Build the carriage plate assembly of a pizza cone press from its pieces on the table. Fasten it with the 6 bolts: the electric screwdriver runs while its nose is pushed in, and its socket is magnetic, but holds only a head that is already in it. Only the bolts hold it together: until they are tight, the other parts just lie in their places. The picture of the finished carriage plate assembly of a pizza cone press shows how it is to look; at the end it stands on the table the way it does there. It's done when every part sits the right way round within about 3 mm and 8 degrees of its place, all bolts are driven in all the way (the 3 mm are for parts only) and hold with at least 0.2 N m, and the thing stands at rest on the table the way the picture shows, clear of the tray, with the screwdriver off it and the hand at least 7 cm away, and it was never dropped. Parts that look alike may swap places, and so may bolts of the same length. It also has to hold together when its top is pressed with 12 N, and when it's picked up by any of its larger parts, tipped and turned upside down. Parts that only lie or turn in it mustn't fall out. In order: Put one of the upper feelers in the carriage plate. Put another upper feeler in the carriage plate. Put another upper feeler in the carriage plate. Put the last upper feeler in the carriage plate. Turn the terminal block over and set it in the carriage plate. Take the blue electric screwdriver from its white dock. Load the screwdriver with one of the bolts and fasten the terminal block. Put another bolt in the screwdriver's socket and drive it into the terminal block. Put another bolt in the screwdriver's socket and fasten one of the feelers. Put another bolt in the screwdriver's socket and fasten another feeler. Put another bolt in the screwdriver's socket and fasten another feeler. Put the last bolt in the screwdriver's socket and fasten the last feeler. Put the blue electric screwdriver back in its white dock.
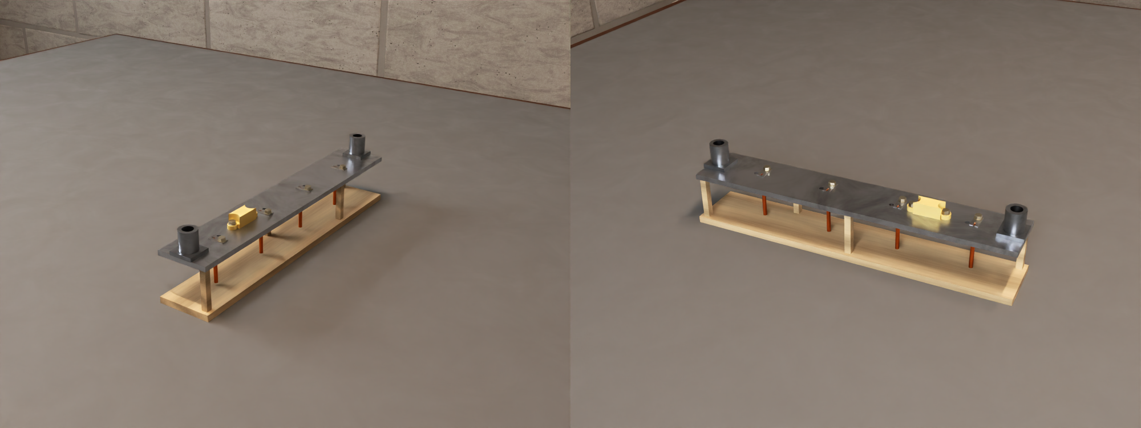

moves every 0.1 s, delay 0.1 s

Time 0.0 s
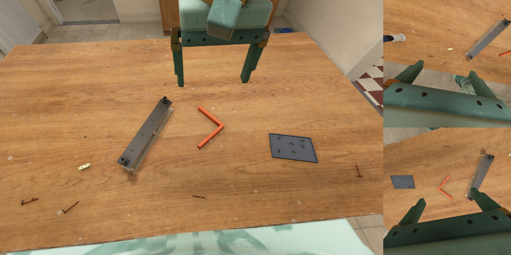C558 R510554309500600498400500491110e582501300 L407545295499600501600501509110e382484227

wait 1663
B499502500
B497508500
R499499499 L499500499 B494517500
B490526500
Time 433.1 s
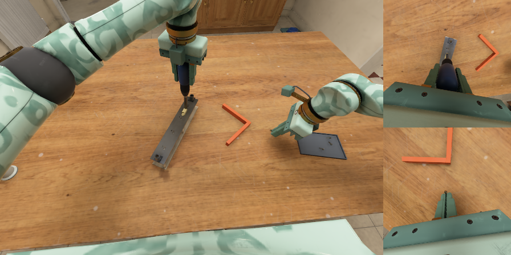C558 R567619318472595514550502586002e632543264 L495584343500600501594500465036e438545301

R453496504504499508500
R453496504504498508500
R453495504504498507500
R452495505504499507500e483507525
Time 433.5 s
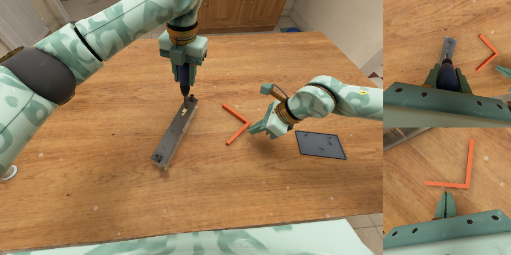C558 R548617320461590518548503588002e628546272 L495584343500600501594500465036e438546301

R452495504504499507500 L500504500
R452496503505498508500
R453496503505498508500
R454496504505499507500
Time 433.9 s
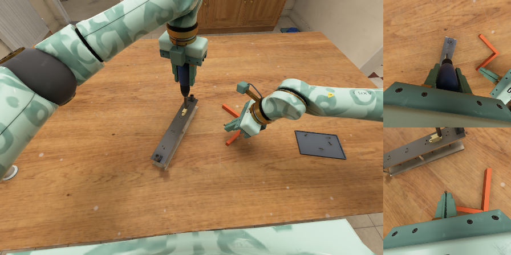C558 R527616322452585523546502589002e620550283 L495585343500600501594501465036e438546301

R454495504505499507500
R454495503504499507500e474513520
R454494504505499507500
R454494504505499507500
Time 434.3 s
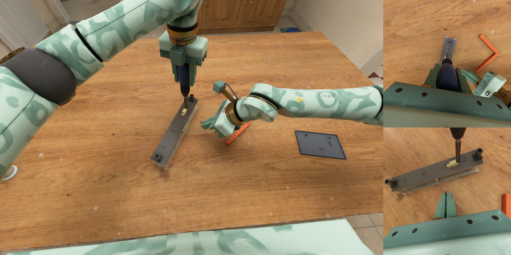C558 R507614323443578526544502590002e609556292 L495585343500600501594501465036e438546301

R455496504505499507500
R460498503504499507500 L500504499
R468501502503499505500
R479504502503500503500
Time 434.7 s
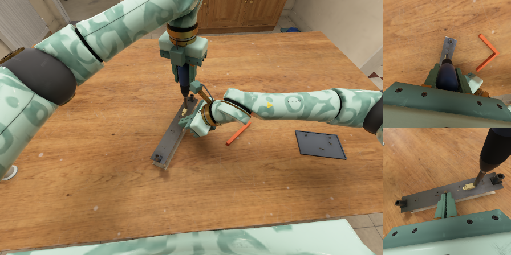C558 R489612324435570530542500591002e597563298 L496585343500600501594501465036e438546301

R489508501502500502500e491507501 L499503500
R496510501
R499509500
R501506500 L500504500
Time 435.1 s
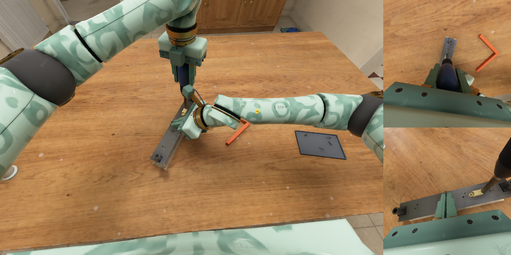C558 R485616325434568531542499591002e592567299 L495585343500600501594500465036e438546301

R501503501
hold
hold
hold
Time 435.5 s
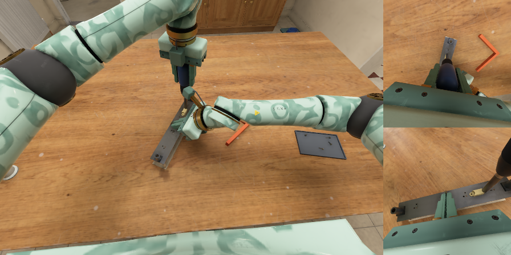C558 R485616325433568531542499591002e592568298 L495585343500600501594500465036e438546301

hold
hold
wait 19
L500502500
L500501500
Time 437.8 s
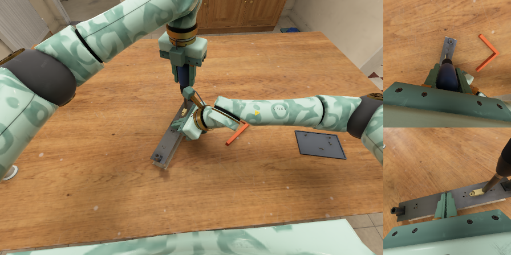C558 R485616325433568531542499591002e592568298 L495585343500600501594500465036e438546301

L500499500
L499496500
L499493500
L500489500
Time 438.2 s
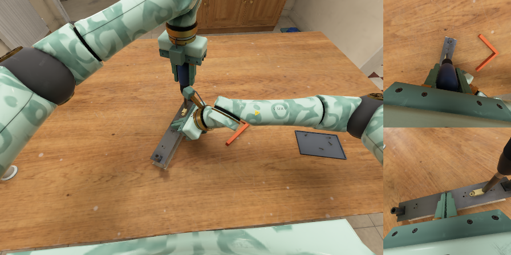C558 R485616324433568531542500591002e592568298 L495584343500600501594500465036e438546301

R501500500 L499485498500500500500
R502496501500500500500 L498483496498500497500
R507489502501500502500 L495477494497500493500
R512482504502500505500 L494472490495500489500
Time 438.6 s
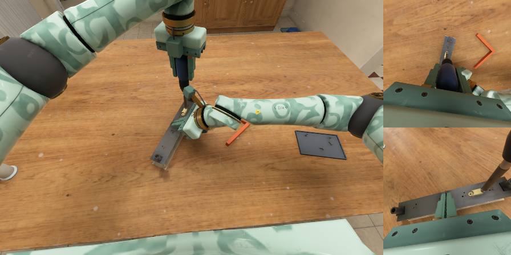C558 R486615325433568531542500591002e593567298 L495578342503600500594497465036e437542301

R521479506504500508500 L492469488493500486500
R528479508505500510500 L492470487492500484500e476499497
R530481508505500511500 L494479489493500486500
R527484508505500511500 L497489491495500489500
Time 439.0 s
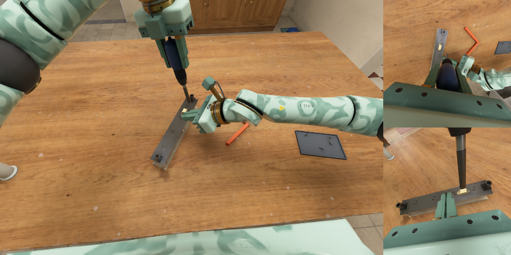C558 R495607328426557535542499591002e603565292 L491566337524597491591475466036e427539301

R520488506504500509500 L500496495497500494500
R513492503503500506500 L502501497498500497500
R506496501
hold
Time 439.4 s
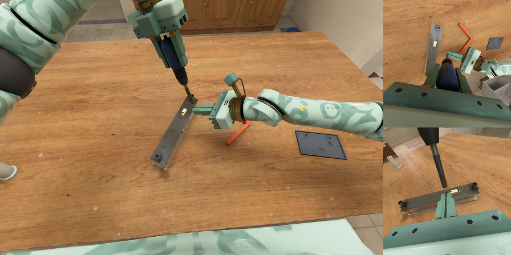C558 R503602330420547538542499591002e613564285 L491565336531594486588466467036e424541300

R500499499
hold
R500499500
hold
hold
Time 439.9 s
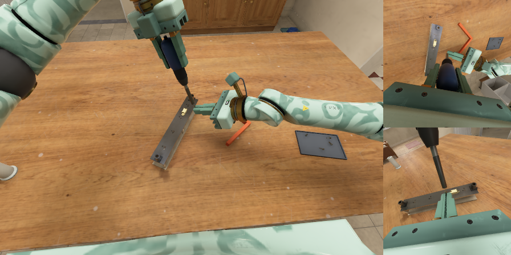C558 R503602330420547538542499591002e613563285 L491565336531594487588466467036e424542300

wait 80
R500498499
R499496500
R499496500
R498496500
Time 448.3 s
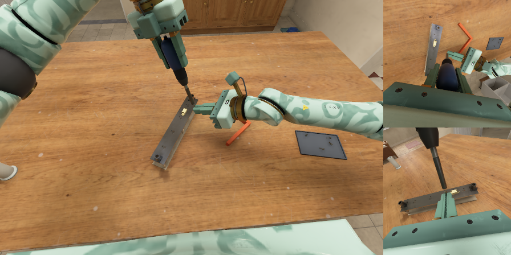C558 R503601330420547538542499591002e613563285 L491565336531594487588466467036e424542300

R499496500
R499496500e499495503
R499497500
R499497500
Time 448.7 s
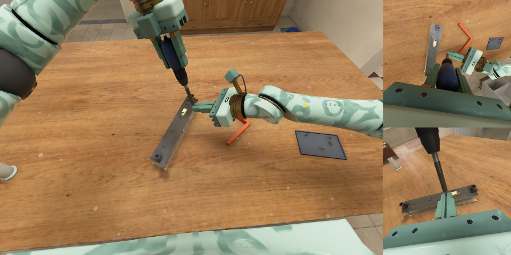C558 R502600331420547538542499591002e613562286 L491565336531594487588466467036e424542300

L500499499502506499500
L500500499504513498500
L500500499505517497500
L500500499506518497500
